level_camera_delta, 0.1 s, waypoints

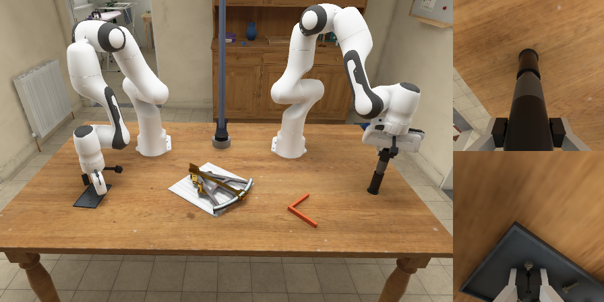R -537 807 984, 0 100 0, 54 0 -84, 2. L 652 628 999, 0 100 -1, -94 0 35, 37. Camera 822, 1 53 85, 100 -1 0

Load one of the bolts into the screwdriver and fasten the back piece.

R500484499500499500498 L501484500500500499490
